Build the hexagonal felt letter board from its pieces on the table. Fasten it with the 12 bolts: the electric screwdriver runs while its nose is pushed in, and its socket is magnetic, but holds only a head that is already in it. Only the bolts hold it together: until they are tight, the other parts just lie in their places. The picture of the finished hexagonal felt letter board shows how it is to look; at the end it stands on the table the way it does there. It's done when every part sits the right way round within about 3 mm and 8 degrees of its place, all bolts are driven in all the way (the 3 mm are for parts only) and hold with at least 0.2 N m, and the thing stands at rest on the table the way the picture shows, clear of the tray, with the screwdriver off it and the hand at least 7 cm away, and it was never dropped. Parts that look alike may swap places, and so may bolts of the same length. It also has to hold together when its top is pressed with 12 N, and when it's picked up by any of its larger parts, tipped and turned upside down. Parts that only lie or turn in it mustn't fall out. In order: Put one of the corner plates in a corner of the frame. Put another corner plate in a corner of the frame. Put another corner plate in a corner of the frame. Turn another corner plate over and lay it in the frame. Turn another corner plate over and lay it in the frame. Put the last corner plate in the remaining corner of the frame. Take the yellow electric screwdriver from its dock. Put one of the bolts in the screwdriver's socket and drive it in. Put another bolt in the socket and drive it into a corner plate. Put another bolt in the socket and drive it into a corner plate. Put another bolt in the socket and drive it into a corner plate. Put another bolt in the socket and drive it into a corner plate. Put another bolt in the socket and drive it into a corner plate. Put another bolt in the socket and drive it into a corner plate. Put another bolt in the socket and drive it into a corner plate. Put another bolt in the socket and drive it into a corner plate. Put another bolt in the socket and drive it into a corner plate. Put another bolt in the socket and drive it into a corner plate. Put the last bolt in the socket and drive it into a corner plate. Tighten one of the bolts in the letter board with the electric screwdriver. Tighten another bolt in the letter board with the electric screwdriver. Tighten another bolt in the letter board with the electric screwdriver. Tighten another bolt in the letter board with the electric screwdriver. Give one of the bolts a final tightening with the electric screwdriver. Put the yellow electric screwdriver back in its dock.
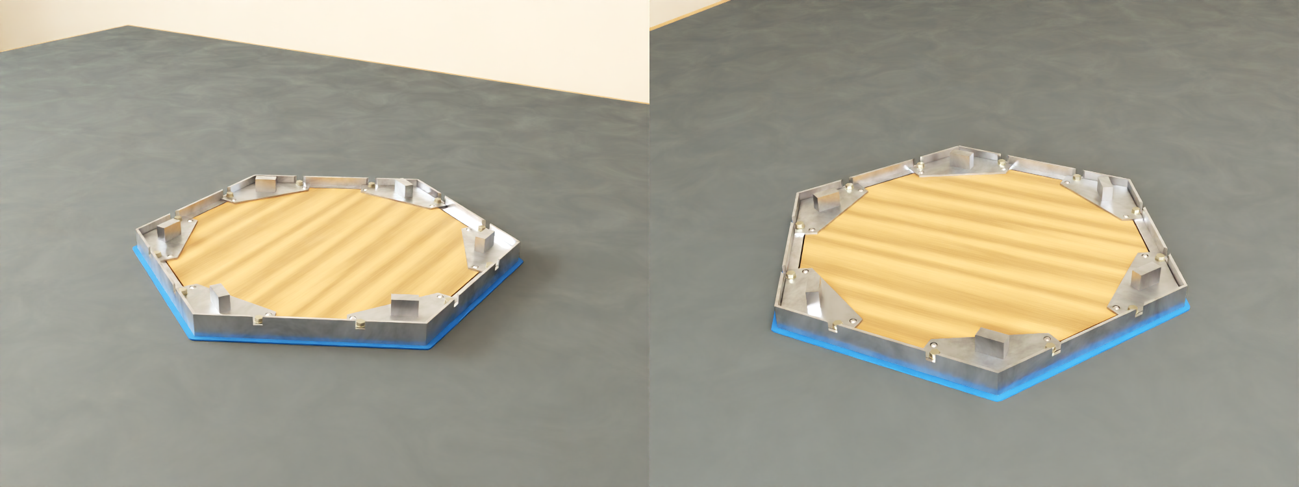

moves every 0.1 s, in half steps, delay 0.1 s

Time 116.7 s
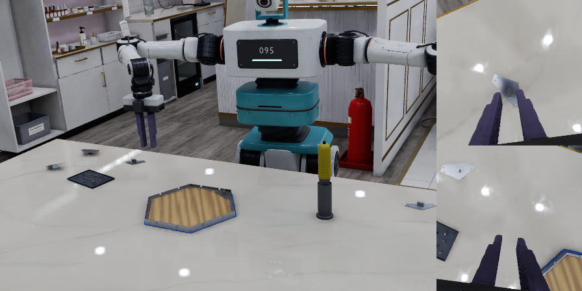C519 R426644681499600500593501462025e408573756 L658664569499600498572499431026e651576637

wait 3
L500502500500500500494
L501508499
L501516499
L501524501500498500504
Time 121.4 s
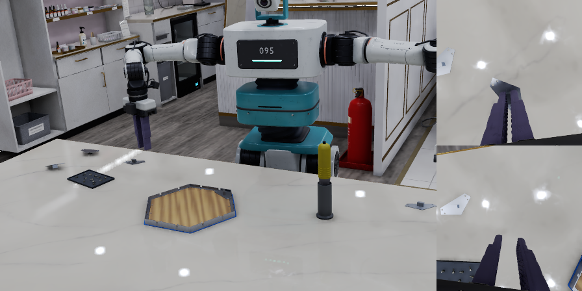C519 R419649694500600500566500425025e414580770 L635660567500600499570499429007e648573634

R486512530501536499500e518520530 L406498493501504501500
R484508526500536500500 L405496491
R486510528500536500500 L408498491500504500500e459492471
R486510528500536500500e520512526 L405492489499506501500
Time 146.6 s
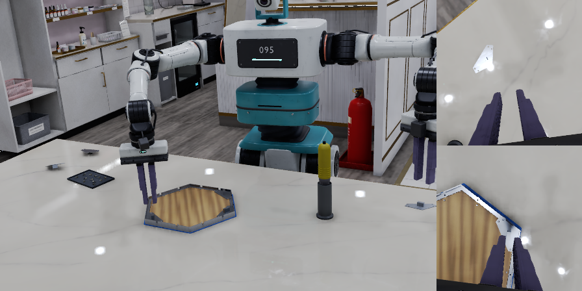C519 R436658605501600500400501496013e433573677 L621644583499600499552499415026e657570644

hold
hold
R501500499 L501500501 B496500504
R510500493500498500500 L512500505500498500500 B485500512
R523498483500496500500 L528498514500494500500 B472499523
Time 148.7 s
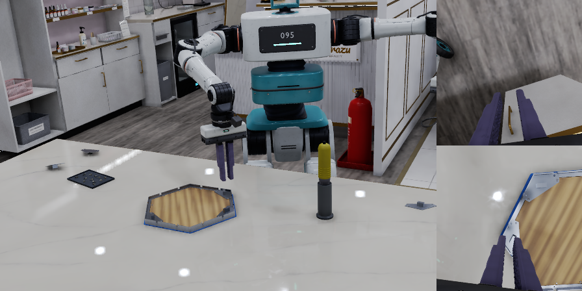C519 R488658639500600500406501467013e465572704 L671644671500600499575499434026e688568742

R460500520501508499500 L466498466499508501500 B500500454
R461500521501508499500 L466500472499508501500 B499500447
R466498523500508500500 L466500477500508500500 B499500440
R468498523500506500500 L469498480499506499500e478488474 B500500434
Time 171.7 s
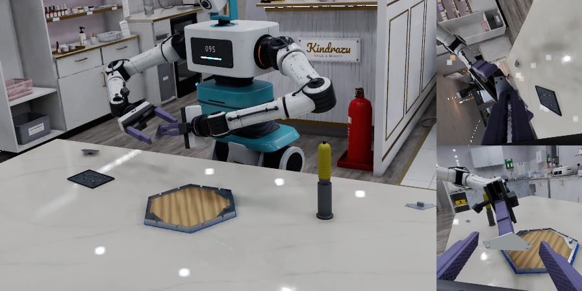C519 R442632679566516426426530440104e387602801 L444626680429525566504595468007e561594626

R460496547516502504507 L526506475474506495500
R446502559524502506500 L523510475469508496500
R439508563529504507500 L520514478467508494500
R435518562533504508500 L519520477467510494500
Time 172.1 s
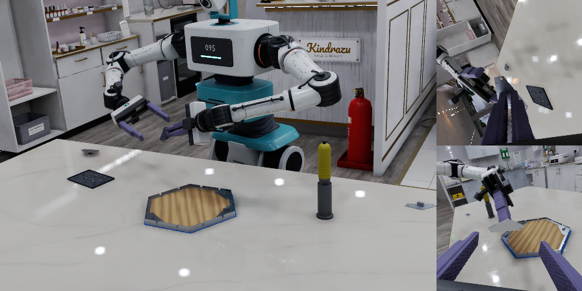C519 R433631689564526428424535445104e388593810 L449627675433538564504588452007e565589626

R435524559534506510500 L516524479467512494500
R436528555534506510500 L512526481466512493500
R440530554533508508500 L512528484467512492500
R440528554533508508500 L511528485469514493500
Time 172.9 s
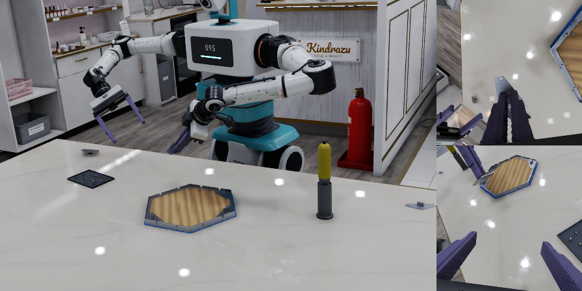C519 R406641715550566444414544476111e391580822 L455640668449571548498555416007e560581623

R444522552532512513500 L509526484471518490500
R441524555532512513500 L509526484470518489500
R439524555530514514500 L509526484473518488500e463480496
R437522556529514516500e501492501 L511526485473520488500
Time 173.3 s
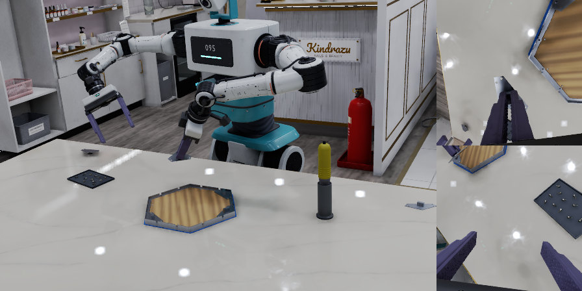C519 R393646727539582457409540494111e392579824 L457646665461584537489535407007e553578622

R436522555529514516500 L512526484474522487500e459484498
R437524556528516514500e500504500 L511526483475520485500
R436520558526516516500 L508524483475520485500
R435524559528516517500 L512528484475522485500e455488502
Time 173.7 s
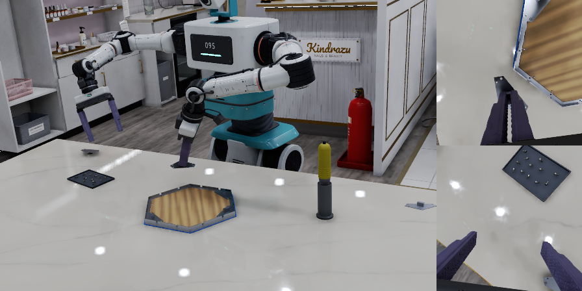C519 R380650740525593472405529513111e393577825 L460652661474594524477518404007e544575622

R432522557526516519500 L511524483477522484500
R433524558525516517500 L511528483478522483500
R436526555522514517500 L512530484479522484500
R445528548519512515500 L511530483482522484500
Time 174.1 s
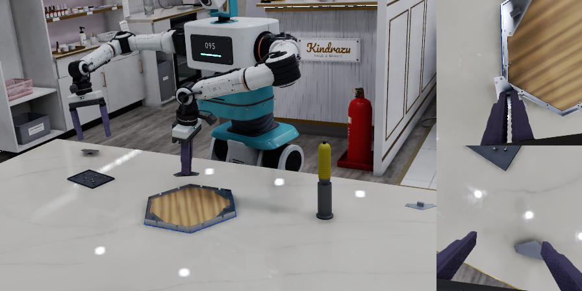C519 R365655753510599489405513529111e392577824 L463658656489599510462505407007e534573622

R462526536515508511500 L509530484485516486500
R480522522509506508500 L507526487
R492516512 L505518494499502499500
L503508497500500500500
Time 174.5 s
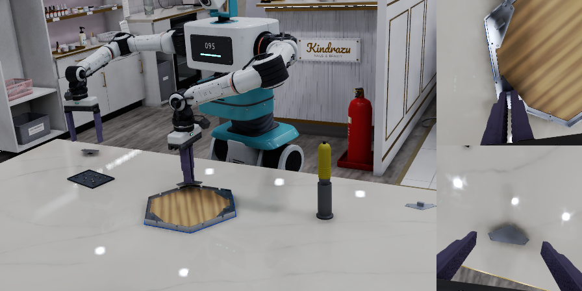C519 R357661761502600499407502536111e392578823 L465665653499600500452500412007e527574624

hold
hold
hold
hold
hold
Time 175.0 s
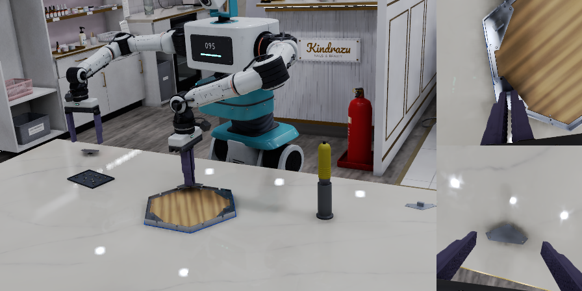C519 R356662761501600500407501537111e392578823 L465666652499600500452500412007e527575624

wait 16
L500504500
L499508501
L499510501
L499510501
L500508503
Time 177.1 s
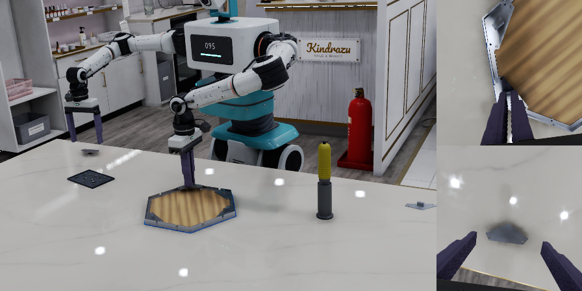C519 R356662761501600500407501537111e392578823 L465667653499600500452500412007e527576624

L500504503
L499502501
L499504501
L500506500
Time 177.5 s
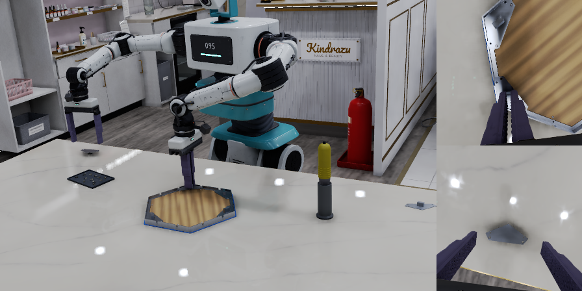C519 R356662761501600500407501537111e392578823 L465668653499600500452499412007e526576624

hold
L500502500
L500502500
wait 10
L500502500500500497514
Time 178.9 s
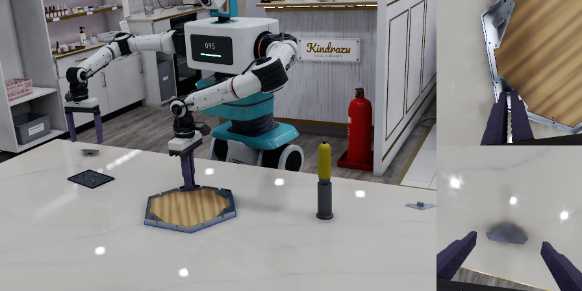C519 R356662761501600500407501537111e392578823 L465669653498600500452499412007e526577624

L500502500500500497507
L500502500500500500500
hold
hold
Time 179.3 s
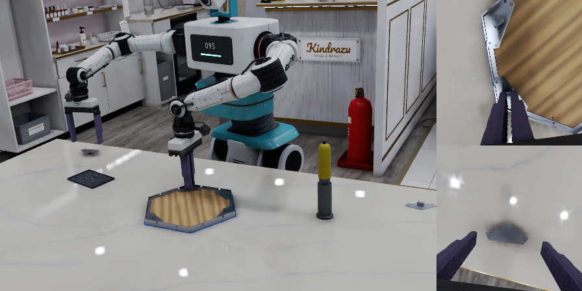C519 R356662761501600500407501537111e392578823 L465669653499600500452500412007e526577624

hold
hold
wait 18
R500502500500500500489
R501506499
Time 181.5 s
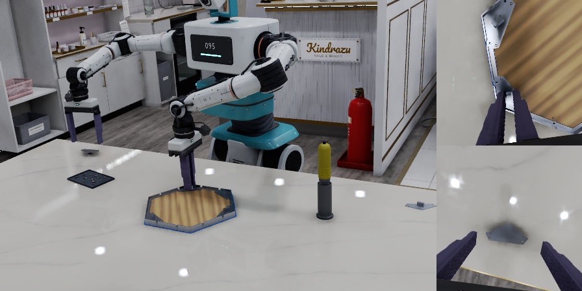C519 R356662761501600500407501537111e392578823 L465669653499600500452500412014e526577624

R504514498
R506526500
R506536500501500501500
R503534500
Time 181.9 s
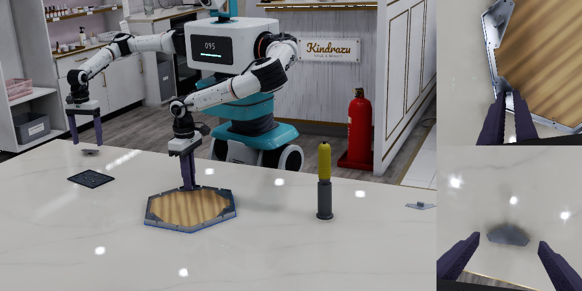C519 R357665761501600500407501536100e392579823 L465669653499600500452500412014e526577624

R501528501
R500520500
R500514500
R500508500
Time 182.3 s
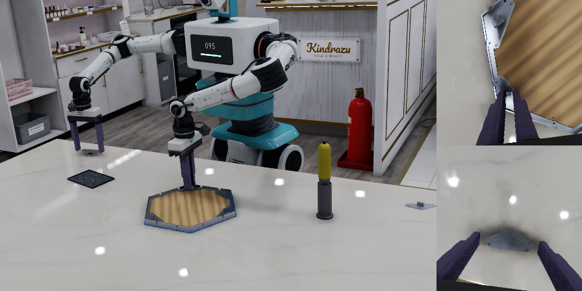C519 R358671761500600500407500537100e391580822 L465669653499600500452500412014e526577624

hold
hold
R500500500500500500460
R500500500500500500460
R500500500500500500460
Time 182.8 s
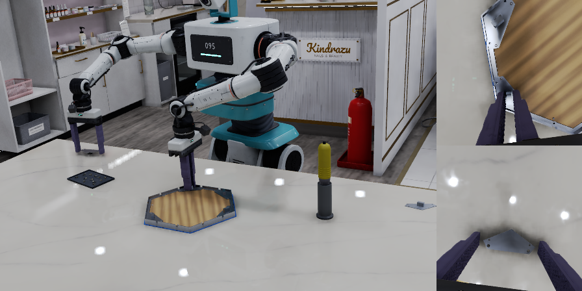C519 R358672761500600500407500537100e391580821 L465669653499600500452500412014e526577624

R500500500500500500460
R500500500500500500490
R500500500500500500490
R500500500500500500490
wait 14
R500494500 L500494500
R501484499 L500484500
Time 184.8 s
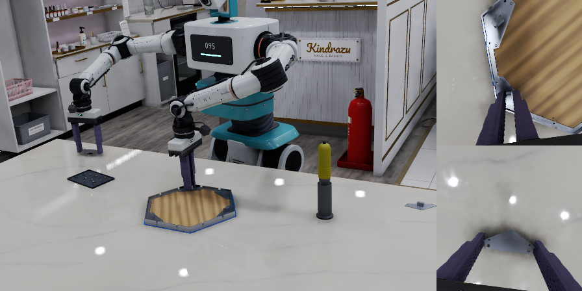C519 R358672761500600500407500537085e391580821 L465669653499600500452500412014e526577624

R500466497 L499474501503504503500
R500444497 L499466501509508508500
R512430490498500496500 L497462503513512515500
R531428469493500490500 L496466504516516521500
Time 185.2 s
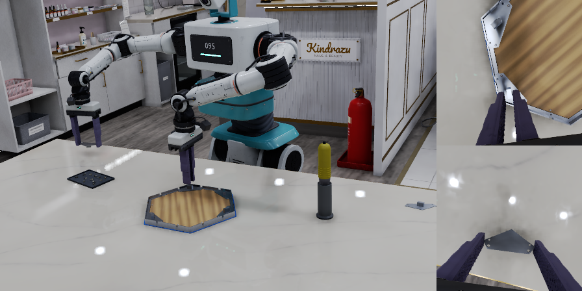C519 R358663761500600500407500537085e392579823 L464663653495600505448501414014e529575623

R552442450485502484500 L493470507519518523500
R568462435479504478500 L495470509519518523500
R576476429476506473500 L495470509518518525512
R578482430475506471500 L498470509517518526500
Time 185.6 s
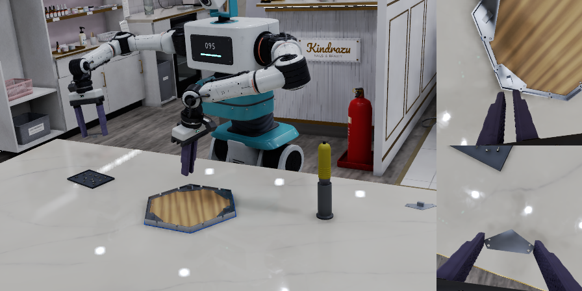C519 R370652749513598488409517537085e392577823 L464657654480596520437503422014e542575622

R573484432475506471500 L500470508517518526500
R568482435476506473500 L500472508515518528500e554506506
R565482438476504473500 L502472507515516528500
R564484439475504471500 L503472508515516528500
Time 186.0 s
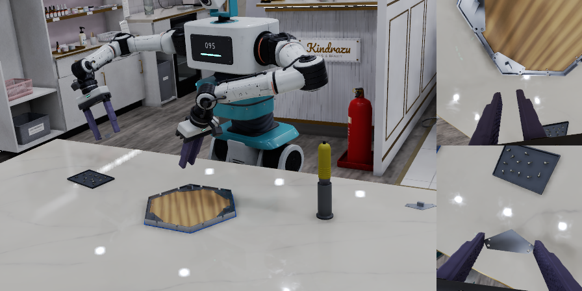C519 R386648734532590469417542536085e391578822 L464651655465587535427497432026e555577622

R563484441475504471500 L502470510514516529500
R563480441478504471500 L502470510513516531500
R564480442478504471500e495506490 L502470510513514531500
R563482444478506471500 L499470510511514532500
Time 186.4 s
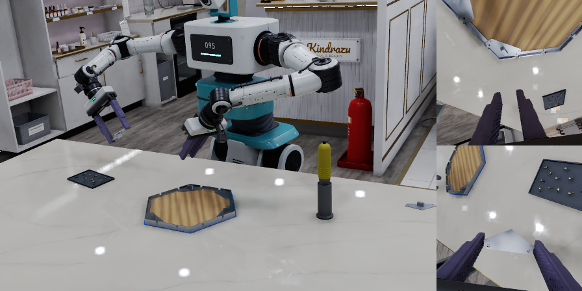C519 R400644720549574453429565529085e391580820 L464645657452573548421487440026e565580625

R563482444476504470500 L496470513511514532500
R564482445476504470500 L495472514511512532500
R561482445478504471500 L491474516510510534500
R561482445478502471500 L488476519510510534500
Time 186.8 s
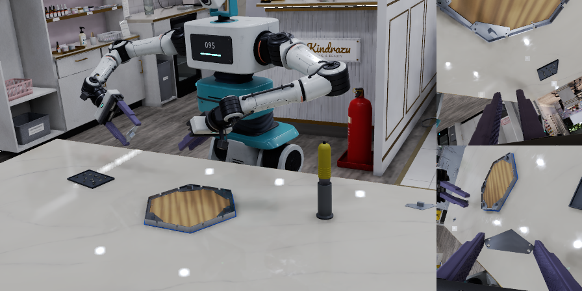C519 R414640708561552441447583518085e389584817 L463640660441556559420473446026e571583627

R563480441478502471500 L484480521510510534500
R565478438479504470500 L480484522509510535500
R568476438479502470500e497546459 L480486522509508535500
R570476439478502471500 L481486521509506535500
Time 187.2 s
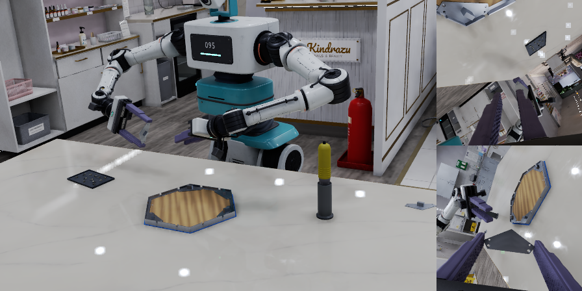C519 R428635694569527433467594504085e388593811 L458636664434535567426456449026e572589629

R564478442480502474500 L478488521509504535500
R554480450485502478500 L477492522509504535500e488562516
R541484461488500484500 L477492522507502536500
R527490476493500490500 L477492522509500535500e486570528
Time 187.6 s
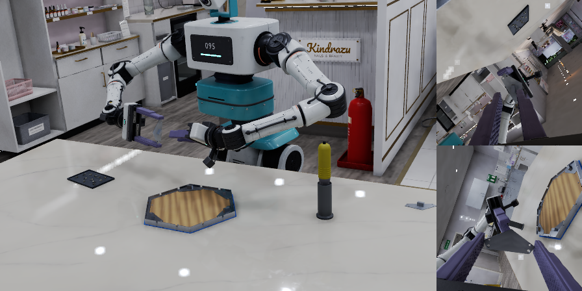C519 R441631682572505430485598491085e389604801 L453635669430512571437442448026e570600631

R514494488496500496500 L478492521505500527500
R504498496 L482498519e488538516
L488498513500500503500
L495500506
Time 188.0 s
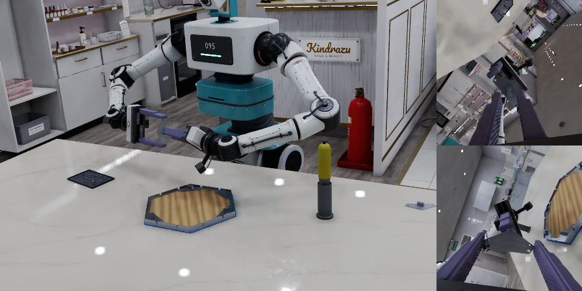C519 R444630680572500430488598488085e391608798 L448634674430499571447434447026e567612635

hold
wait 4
L497500503500500500494
L490500507
L485500513500498500500e492518509
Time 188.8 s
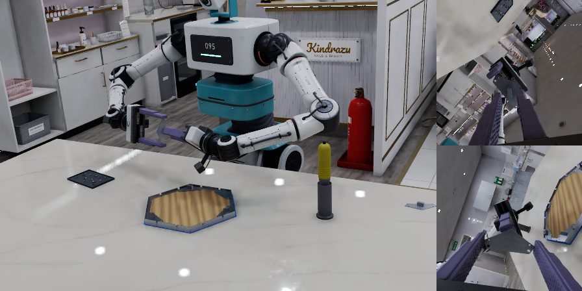C519 R444630680572500430488598488085e391608798 L447634674430499571447434446026e567613636

L481500518
L481500518e489524515
L484500515
L491500510
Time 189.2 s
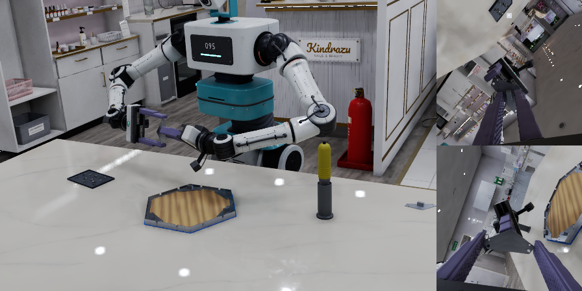C519 R444630680572500430488598488085e391608798 L443634677429499570448434446020e564617638

hold
hold
L500502500500500500480
hold
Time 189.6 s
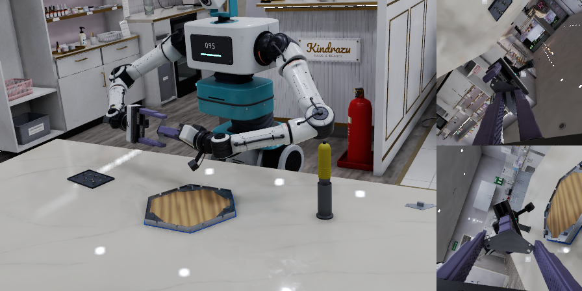C519 R444630680572500430488598488085e391608798 L442634679429499570447434446020e563618638

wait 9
R500500500500500500522
hold
hold
hold
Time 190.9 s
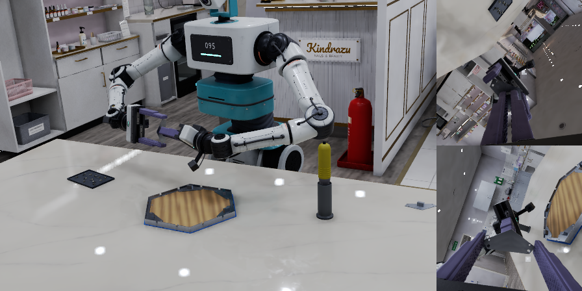C519 R444630680572500430488598488085e391608798 L442634679429499570448434446007e563618639

hold
hold
hold
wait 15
R497500503 L503500497
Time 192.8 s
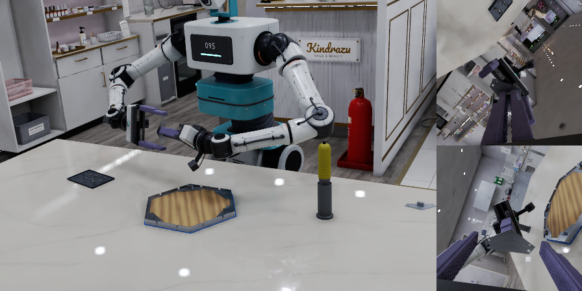C519 R444630680572500430488598488107e391608798 L442634679429499570447434446007e563618638

R491500510 L509498490e510506507
R482500519503500503500 L518502481494500500500
R473502529509500508500 L522506476483500498500e520486496
R465506535515500514500 L521512471471500496500
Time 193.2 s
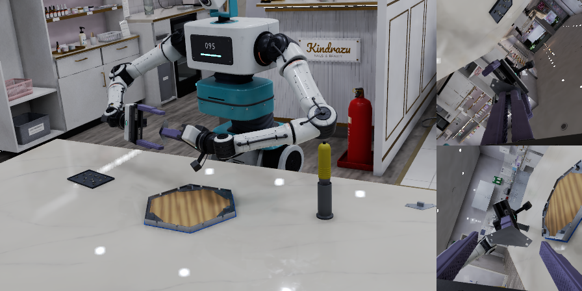C519 R441630683572503430486598490107e390607800 L445634676429502570447433448007e565618639

R460510534522500517500 L516518468466502493500
R460512529526500522460 L507520469464504492500
R459514524527500524460 L503522470464506492500
R457514523527500524460 L499524472466506493500
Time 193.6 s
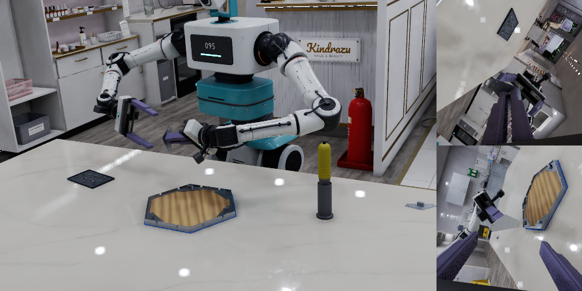C519 R432632690569525432472596506107e388595806 L448638668431523569443424468007e567611635

R457516520525500523500 L494526471466506493500
R457520515525500523500 L492524473464508492500
R455522510527502524500 L490524475466508490500
R455520508527502524500 L490524475466510490500
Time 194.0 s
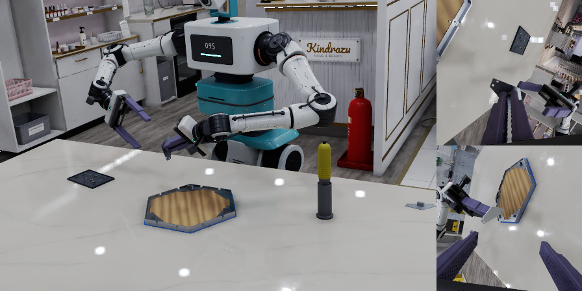C519 R423636694562549439456586524107e386586807 L447643661437544563438422492007e563607632

R456518506527502524460e490464475 L488522475467510492500
R456518506527502524460 L488522475467512492500
R456518506527502524460 L492522476467514489500
R455520508527502524460 L493522475467514489500
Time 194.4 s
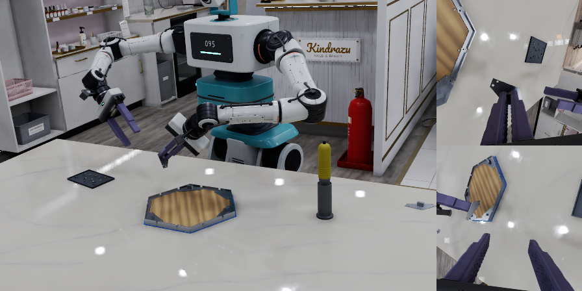C519 R413640696551571450442570541067e384579802 L444647655446563555433428517007e555602629

R455516508525502523460 L492520476467514489500
R457516509525502523470 L492520476470514489500
R457516509525502526500 L492520473471516487500
R454516509525502526500e497470456 L493520475470518486500
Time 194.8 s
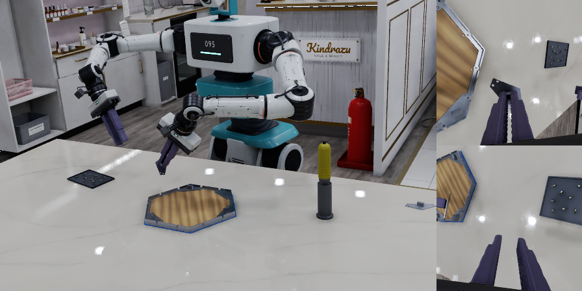C519 R403644697536586465432550554023e382574795 L442651648457579543430441540007e546599627

R454514509525502526500 L493520475470518486500
R451514509525502526500 L490520475471518487500
R448518509525504526500 L490520475472518486500
R447516508524504524500 L492518473474518484500
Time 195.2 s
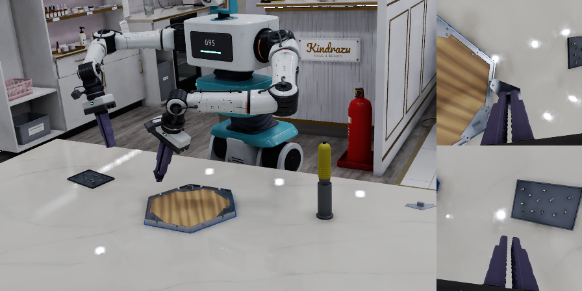C519 R393647699518597483426525563008e381569785 L440655642472591529432459561007e535595626

R450516511522502523500 L495520473475520483500
R457512509518502519500 L493522472475520483500
R469508504512502514500 L493524472475520483500
R482504502507500507500 L493526472477520481500
